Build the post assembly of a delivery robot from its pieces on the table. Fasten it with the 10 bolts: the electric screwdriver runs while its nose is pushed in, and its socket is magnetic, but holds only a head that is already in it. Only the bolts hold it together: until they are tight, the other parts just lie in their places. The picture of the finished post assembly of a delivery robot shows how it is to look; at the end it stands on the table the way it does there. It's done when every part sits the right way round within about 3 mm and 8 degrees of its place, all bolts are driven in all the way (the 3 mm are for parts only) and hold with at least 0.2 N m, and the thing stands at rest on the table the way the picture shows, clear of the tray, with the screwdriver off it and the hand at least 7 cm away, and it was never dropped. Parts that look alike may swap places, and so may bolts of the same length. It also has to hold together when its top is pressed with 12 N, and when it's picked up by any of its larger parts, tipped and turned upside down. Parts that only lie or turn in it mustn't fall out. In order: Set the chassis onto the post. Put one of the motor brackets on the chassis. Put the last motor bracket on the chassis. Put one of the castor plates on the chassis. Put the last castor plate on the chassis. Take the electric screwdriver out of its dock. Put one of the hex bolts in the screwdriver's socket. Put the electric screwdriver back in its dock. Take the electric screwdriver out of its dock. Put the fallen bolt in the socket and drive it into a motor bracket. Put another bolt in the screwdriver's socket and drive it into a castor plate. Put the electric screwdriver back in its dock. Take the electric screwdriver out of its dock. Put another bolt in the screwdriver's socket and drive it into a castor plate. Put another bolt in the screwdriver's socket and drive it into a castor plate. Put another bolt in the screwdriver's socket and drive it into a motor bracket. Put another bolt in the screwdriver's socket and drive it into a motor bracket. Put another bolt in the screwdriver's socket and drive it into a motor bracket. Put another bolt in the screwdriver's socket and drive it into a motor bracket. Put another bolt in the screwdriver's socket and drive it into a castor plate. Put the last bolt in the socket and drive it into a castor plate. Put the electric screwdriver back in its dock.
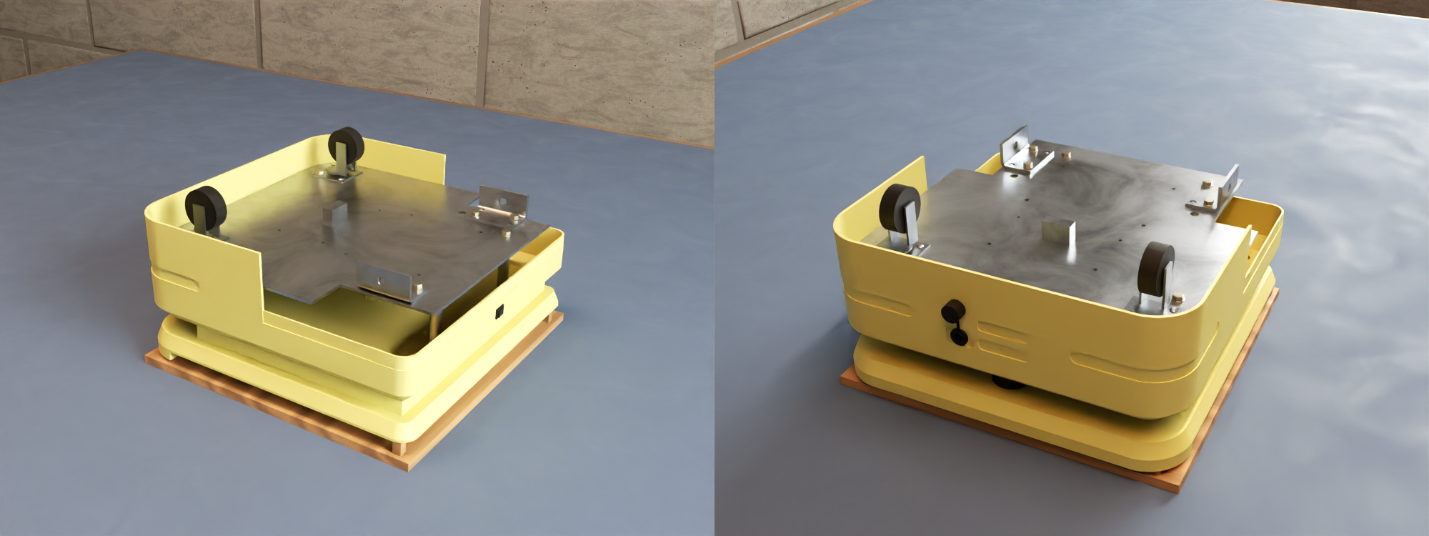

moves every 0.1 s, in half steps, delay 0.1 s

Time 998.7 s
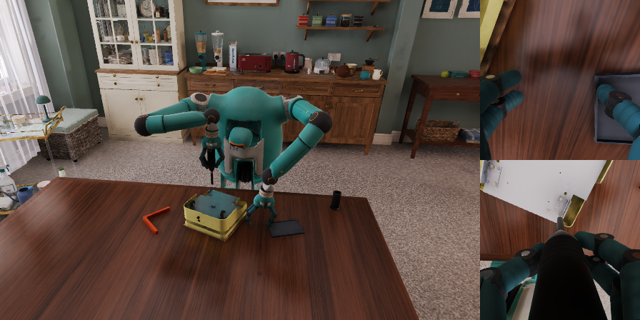C527 R469673571498600501400498502021t500481646i512522646m488517646e397627576 L524725533485599499599515504075t500546646i512454647m488454647e581612546

L513500495
L513500495t500502500
L511500495
L511500495
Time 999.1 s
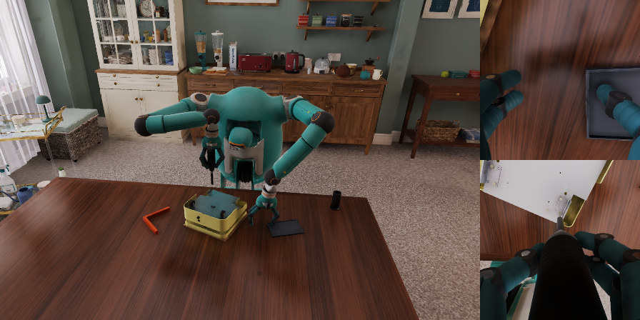C527 R469673571498600501400498502021t500481646i512522646m488517646e397627576 L526725532485599499599515504076t500547645i512454647m488454647e583612546

L511496495
L511492495t500501500
L507478496
L506462499t500499500
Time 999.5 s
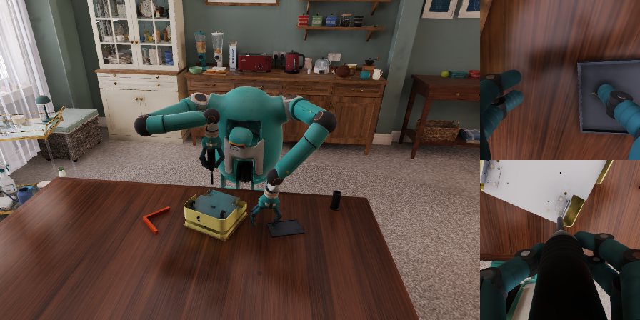C527 R469673571498600501400498502021t500481646i512522646m488517646e397627576 L529724531485599499599515504077t500548646i512454647m488454647e586612547

L515460499502500495500t500499500e509466509
L533472499501500488500
L545480500501500484500
L549486499503500483500
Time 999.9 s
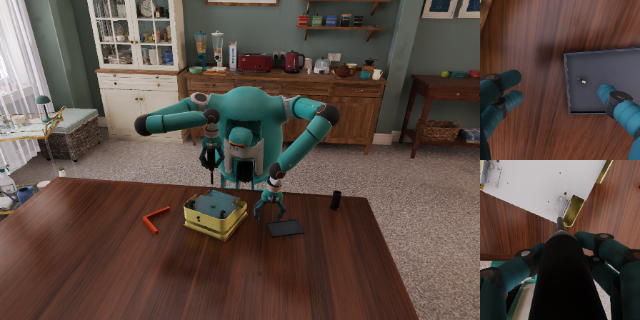C527 R469673571498600501400498502021t500481646i512522646m488517646e397627576 L534717531491600500599509504076t500547646i512454647m488454647e588605549

L539488498502500486500
L528492497499500489500
L515496499499500494500
hold
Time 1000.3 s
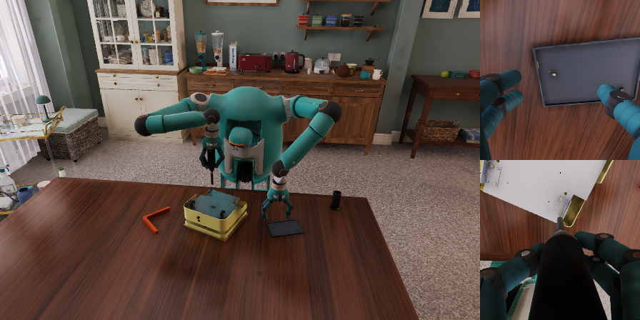C527 R469673571498600501400498502021t500481646i512522646m488517646e397627576 L542714530500600500600500504076t500547646i512454647m488454647e590602550

hold
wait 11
Lt500497499i500503499m500503498
L498502501500508500500t500492493i500512488m500512487
L492506502502516499500t500489487i500512486m500513485
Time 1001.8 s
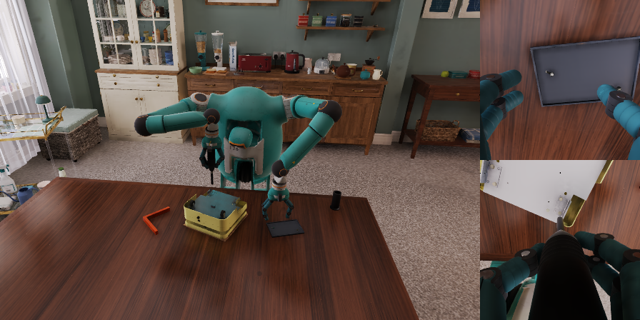C527 R469673571498600501400498502021t500481646i512522646m488517646e397627576 L542714530500600500600500504074t500546645i512455647m488455646e590602550

L486508503503530501500t500489486i500511487m500511488e488508495
L482510505503544501500t500491491i500510494m500510495
L482512505501552502500i500510497m500510498
L482512505501554502500t500496498i500511499m500513499
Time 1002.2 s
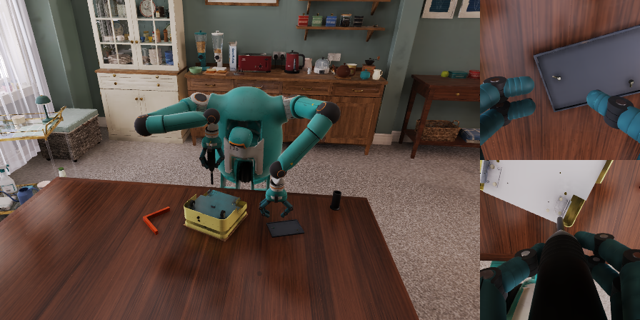C527 R469673571498600501400498502021t500481646i512522646m488517646e397627576 L539716531500600502598500482044t500532631i512471632m488471631e588604549

L485510501501554502500t500496500i500513500m500512500e488510495
L488510499499554503500t500495500i500512500m500511500
L494510496498556501500t500491501i500505500m500505500
L498508492498556501500t500488500i500505499m500504499
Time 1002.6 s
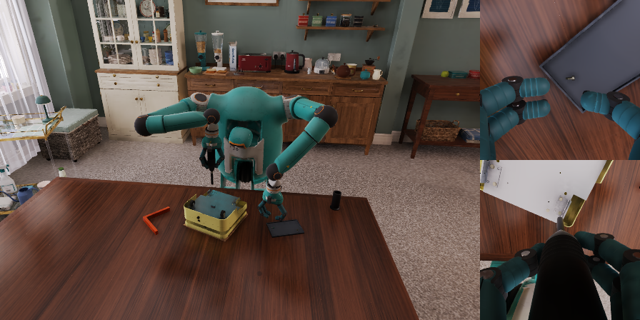C527 R469673571498600501400498502021t500481646i512522646m488517646e397627576 L536718531499600502583502444024t500527629i512485631m488485631e586607548

L501506488498552501500t500489500m500502500
L507506487497550499500t500501499i500502499m500502499e499504498
L508504489497538499500t500501498i500503499m500504499
L505502493497524499500t500500498i500503499m500503499
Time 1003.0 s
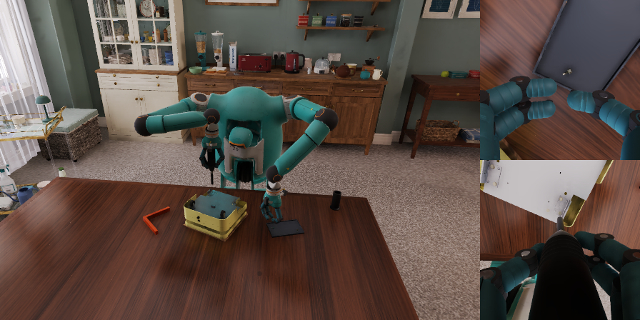C527 R469673571498600501400498502021t500481646i512522646m488517646e397627576 L536720529500600501553501415010t500516630i512489630m488489630e586609548

L503502496500512500500t500498499
L502502499500504500500
Lt500499500
Lt500499500
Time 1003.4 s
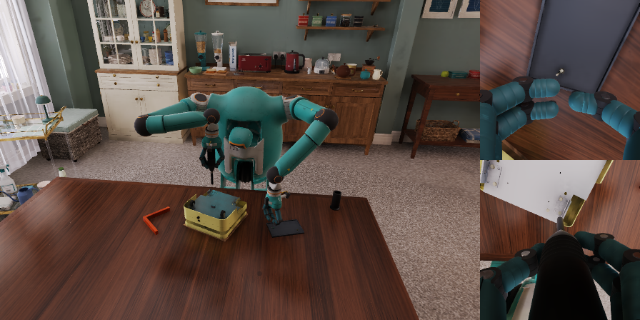C527 R469673571498600501400498502021t500481646i512522646m488517646e397627575 L537721528500600500543500410008t500516628i512492630m488491630e587610547

hold
Lt500499500
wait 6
L498498501
L496496506503500501500t500504505i500494505m500494505
L492492515506500504500t500518514i500482511m500482511
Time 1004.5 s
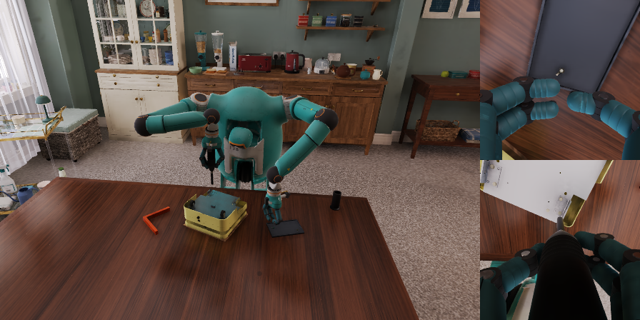C527 R469673571498600501400498502021t500481646i512522646m488517646e397627575 L537720528500600500543500410007t500515628i512492630m488491630e587610547

L485488528512500505500t500528515i500467515m500467515
L478486536517500507500t500526510
L480496535517500507500t500516504i500480505m500480505
L486510525513500507500i500490502
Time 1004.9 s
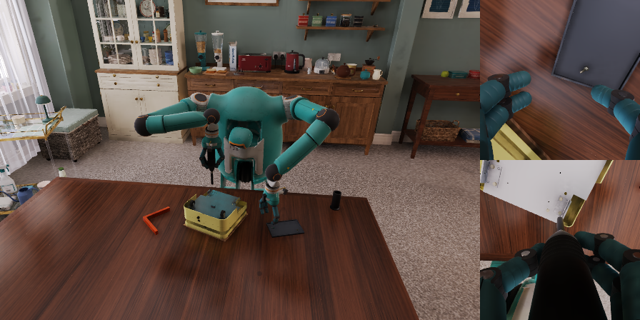C527 R469673571498600501400498502021t500481646i512522646m488517646e397627576 L532718536495599511543512410069t500545645i512459646m488459646e588611548

L494524514t500502500i500495501m500495501
L498530505e489518497
L500526500
L499518498
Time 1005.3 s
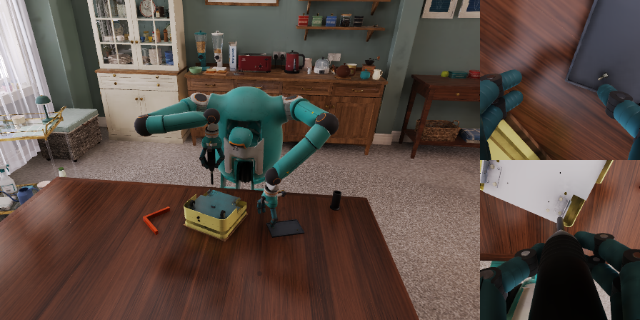C527 R469673571498600501400498502021t500481646i512522646m488517646e397627576 L532723538494599514543515411076t500547645i512454647m488454647e588614547

L501514502
L504508503
L506504504
L509502504
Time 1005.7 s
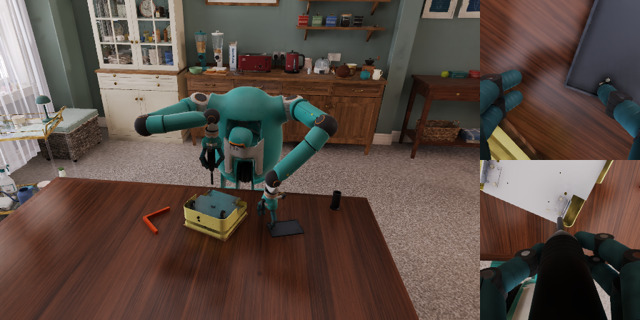C527 R469673571498600501400498502021t500481646i512522646m488517646e397627576 L532725538494599514542515411076t500547645i512454647m488454647e587616547

L511502508
L511502508
L513500507
L514500509
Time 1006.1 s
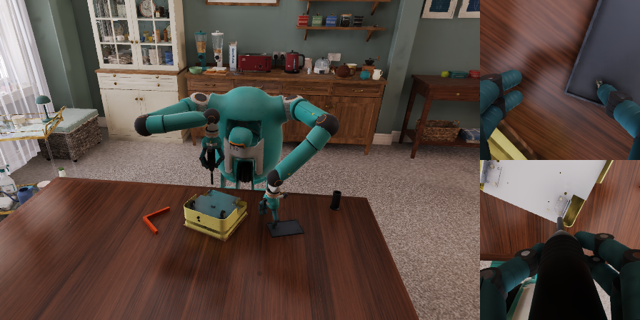C527 R469673571498600501400498502021t500481646i512522646m488517646e397627576 L534725539494599514542515411076t500547645i512454647m488454647e589616547

L513500507
L512498505
L507484505
L504468503
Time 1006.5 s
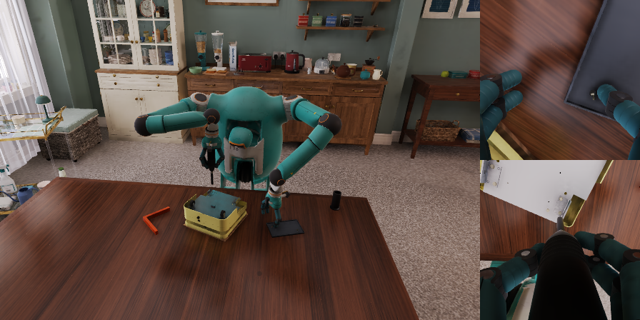C527 R469673571498600501400498502021t500481646i512522646m488517646e397627576 L537725541494599514543515411076t500547645i512454647m488454647e591615548

L510460493496500497500e508466507
L517464480491500496500
L524472472487500493500
L527480466485500492500
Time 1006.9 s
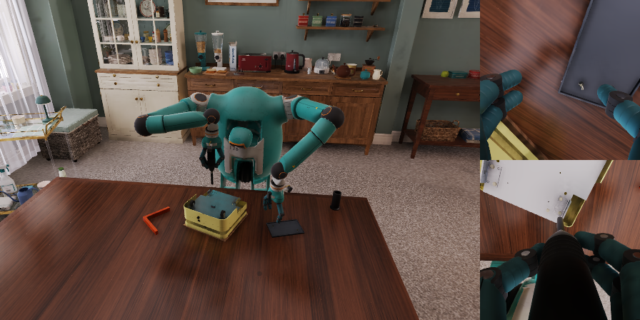C527 R469673571498600501400498502021t500481646i512522646m488517646e397627576 L539717538496599509543510410076t500547645i512454647m488454647e593608550

L524486472487500493500
L516492483491500496500
L508496489
L503500496497500499500
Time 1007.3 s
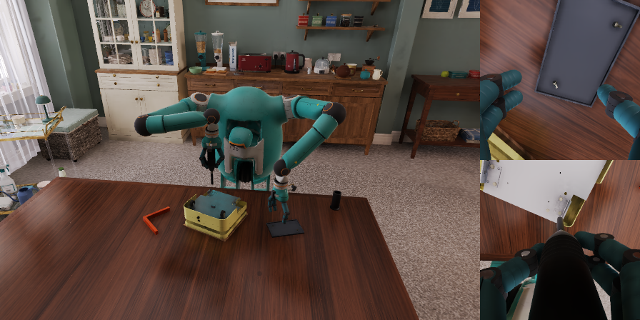C527 R469673571498600501400498502021t500481646i512522646m488517646e397627576 L544714532500600501543501410076t500547645i512454647m488454647e595604551

L500500500
hold
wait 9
Lt500498500i500502500m500502500
L498502501500494500500t500492493i500510489m500510490
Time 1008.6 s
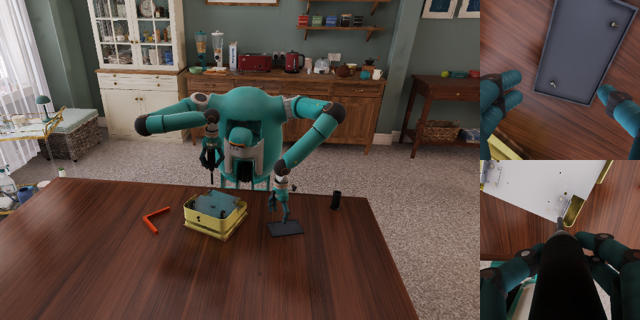C527 R469673571498600501400498502021t500481646i512522646m488517646e397627576 L544714532500600500543500410076t500547645i512454647m488454647e595604551

L494504501502486499500t500488488i500512486m500512487e487498496
L487508502502470499500t500488485i500511486m500512486
L481512503500456500500t500491490i500510493m500510492
L481514503501448502500t500494495i500510497m500510496
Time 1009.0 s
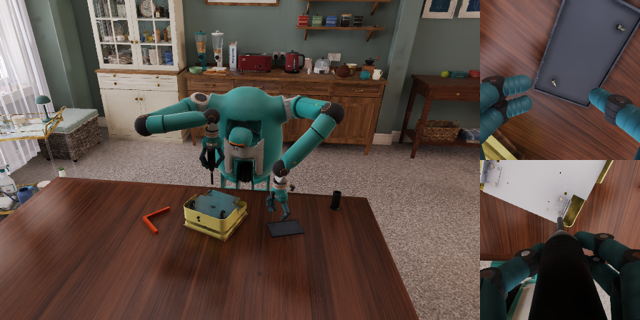C527 R469673571498600501400498502021t500481646i512522646m488517646e397627576 L543715532501600501554500416051t500535634i512467634m488467634e592604550

L484512499501444502500i500511499m500510499
L486510498500444500500t500497500i500513500m500512500e480504492
L487508497500444500500t500495501i500512500m500512500
L491506496500444500500t500489501i500505500m500507500
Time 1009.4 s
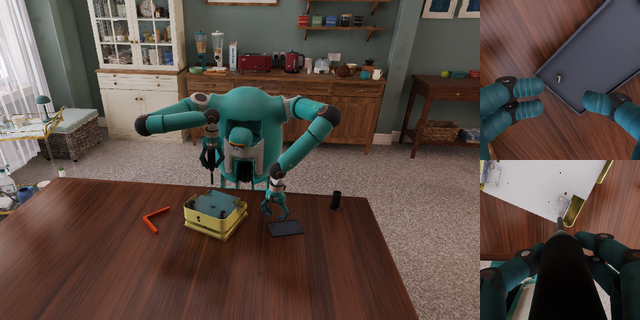C527 R469673571498600501400498502021t500481646i512522646m488517646e397627576 L539718532500600501583501445032t500528629i512480631m488479631e589606549

L495506494500442500500t500488500i500505500m500506500e487500497
L501506493499444498500t500490500
L504506491499446498500t500502499i500502499m500502499
L505506493500456500500t500501498i500504498m500504498
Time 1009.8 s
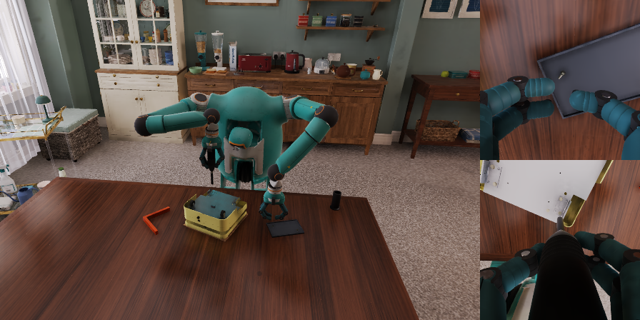C527 R469673571498600501400498502021t500481646i512522646m488517646e397627576 L538719531500600501599500485011t500516630i512488631m488488631e586607548

L504502495500470500500t500500498
L501500497500486500500
Lm500501500
L500500500t500499500
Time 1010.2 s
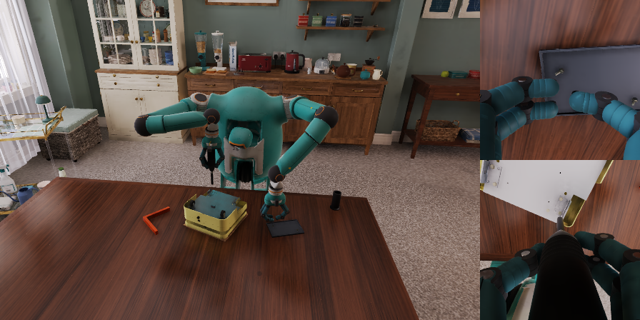C527 R469673571498600501400498502021t500481646i512522646m488517646e397627576 L538720530500600501600500509008t500517628i512491629m488491629e586607548

L500500500500500500500t500499500
Lt500499500
Lt500499500
Lt500499500
Lt500499500
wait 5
L502504499493500504500
L503512501486502512500
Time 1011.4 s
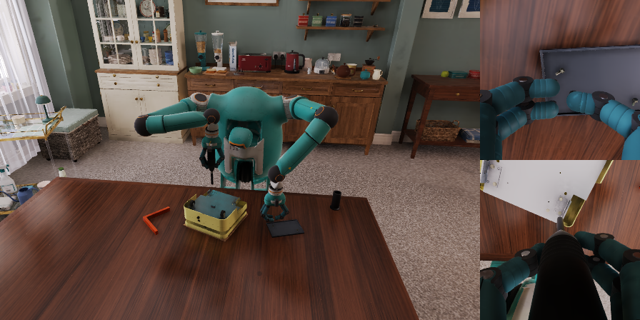C527 R469673571498600501400498502021t500481646i512522646m488517646e397627576 L538720530500600501600500509006t500515628i512492629m488492629e586607548

L501524502482502518500e535520507
L500536500481502521500
L500536500486502516500
L501528502
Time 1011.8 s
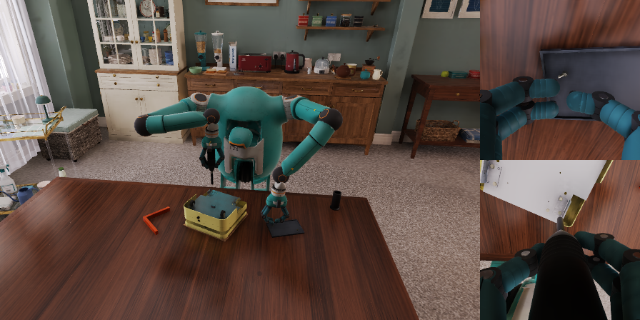C527 R469673571498600501400498502021t500481646i512522646m488517646e397627576 L538725529489599489599512507006t500515628i512492629m488492629e592611549

L498516501
L497510499
L500508500
hold
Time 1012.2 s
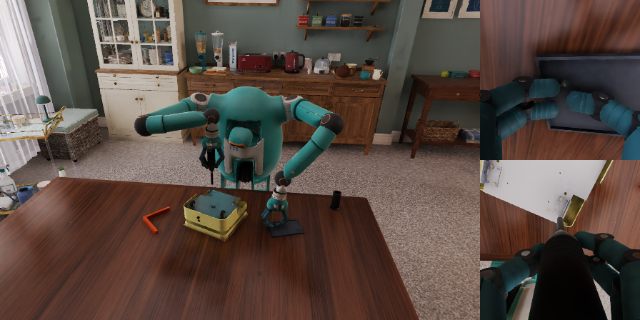C527 R469673571498600501400498502021t500481646i512522646m488517646e397627576 L538730529485598486599516506006t500515628i512492629m488492629e594615549

hold
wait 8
L500502500
hold
hold
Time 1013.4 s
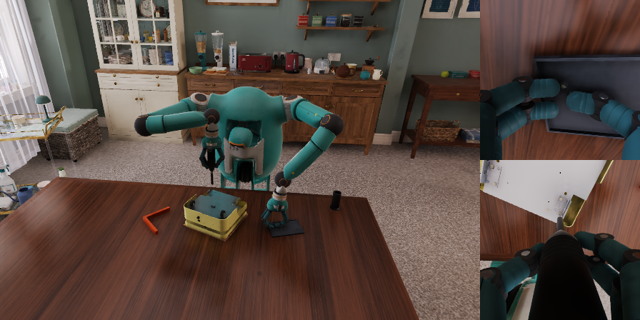C527 R469673571498600501400498502021t500481646i512522646m488517646e397627576 L538730530485598486599516506006t500515628i512492629m488492629e594616549

hold
Li500503500m500503500
hold
Li500503500m500503500
Lt500499500i500502500m500502500
Li500502500m500502500
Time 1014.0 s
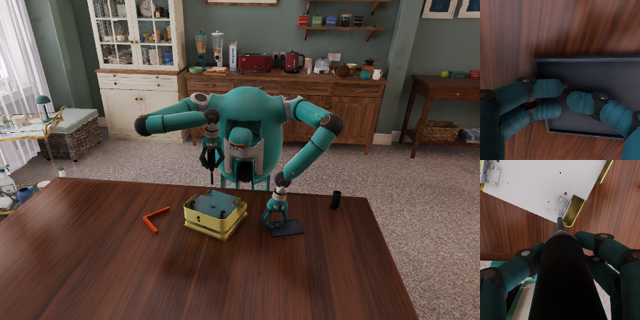C527 R469673571498600501400498502021t500481646i512522646m488517646e397627576 L538730530485598486599516506003t500515628i512494629m488494630e593616549

Lt500498500i500502500
Li500502500m500502500
L500502500t500498500
Li500502500
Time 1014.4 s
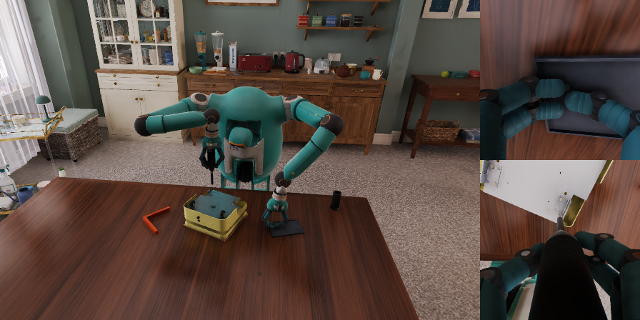C527 R469673571498600501400498502021t500481646i512522646m488517646e397627576 L538730529485598486599516506000t500513628i512496629m488496630e593616549

Lm500501500
Lt500498499m500501500
L500500500
Lm500501500
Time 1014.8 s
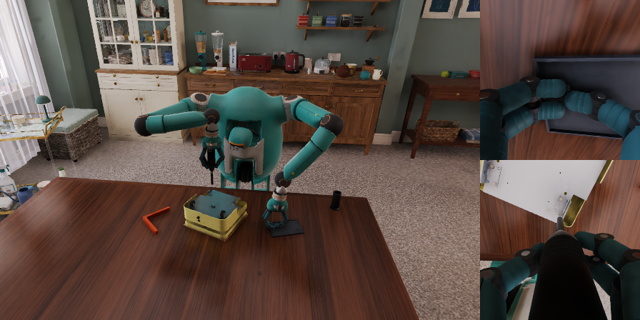C527 R469673571498600501400498502021t500481646i512522646m488517646e397627576 L538730529485598486599516506000t500513629i512497629m488498629e593616549

L500502500
Lt500498500i500501500m500501500
hold
L500500500i500502500
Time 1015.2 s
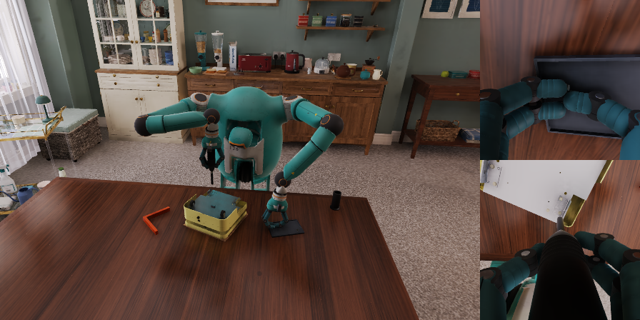C527 R469673571498600501400498502021t500481646i512522646m488517646e397627576 L538730529485598486599516506000t500512628i512498629m488498629e593616549

Lm500501500
hold
Lt500498499
Li500502500
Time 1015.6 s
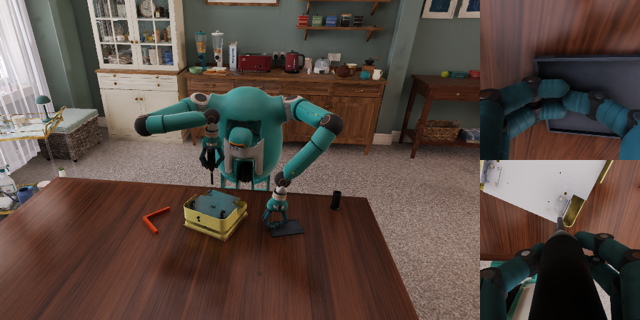C527 R469673571498600501400498502021t500481646i512522646m488517646e397627576 L538730529486598486599515506000t500511629i512498629m488499630e593616549

Lt500497499m500501500
L500500500t500495498i500504499m500503499
L500496500t500495497m500503498
L500490500t500494497i500506498m500504498
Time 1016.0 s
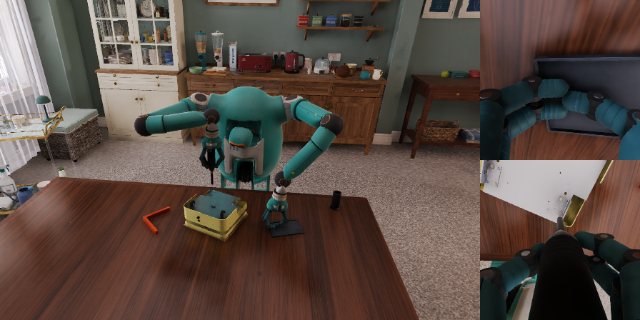C527 R469673571498600501400498502021t500481646i512522646m488517646e397627576 L538730529486598486599515506000t500510629i512498630m488500629e593616549

L498482501t500494497i500502498m500501498
L498474501i500501498m500501498
L500470500t500494497i500502498m500502498
L502476499i500503498
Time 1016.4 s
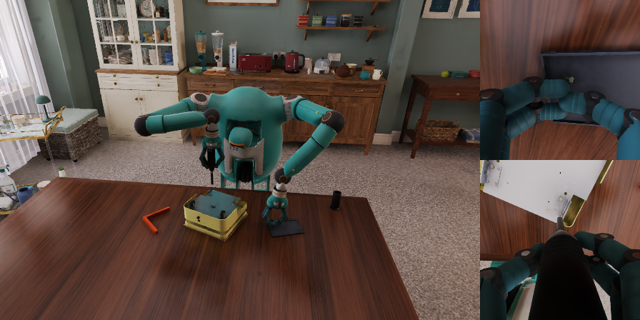C527 R469673571498600501400498502021t500481646i512522646m488517646e397627576 L538725530485598486599516506000t500507627i512500629m488500629e594613549

L500486500t500495497
L499492498t500494496i500504497m500504497
hold
hold
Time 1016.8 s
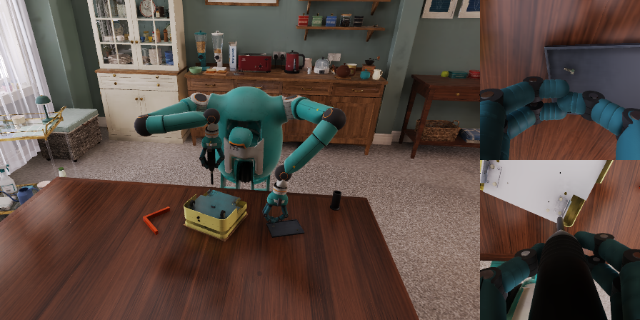C527 R469673571498600501400498502021t500481646i512522646m488517646e397627576 L538722529485598486599516506000t500506627i512500629m488500628e595610550

hold
Lm500504498
Lt500496498i500502499m500502499
Lt500501500i500496501m500496501
Lt500505502i500491502m500491502
Lt500505502i500491502m500491502
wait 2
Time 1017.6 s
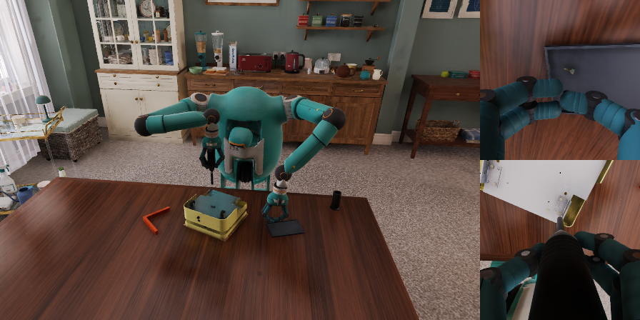C527 R469673571498600501400498502021t500481646i512522646m488517646e397627576 L538722529485598486599516506000t500510629i512493630m488493630e595610550

Li500499500
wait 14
L496498502t500508500i500492500m500492500
L489494505503500501500t500516502i500483500m500483500
L478488509507502501500t500522503i500476504m500477504
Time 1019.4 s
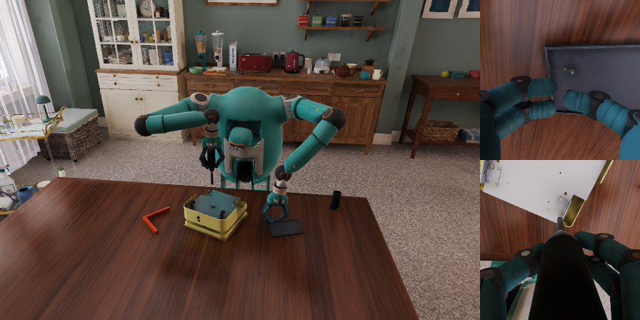C527 R469673571498600501400498502021t500481646i512522646m488517646e397627576 L538722529485598486599516506008t500513629i512488631m488488631e595610550

L463482512512502501500t500520509i500474515m500474515
L456482511513500500500t500521514i500480514m500480514
L457488513513500500500e469496491
L469504509510502502500i500496503m500496503
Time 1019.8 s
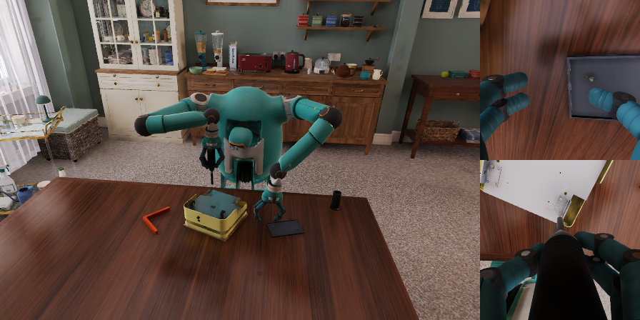C527 R469673571498600501400498502021t500481646i512522646m488517646e397627576 L531719532485599494599515507064t500539639i512458644m488458644e590608549

L486524503
L498532501
L501524502
L503514501
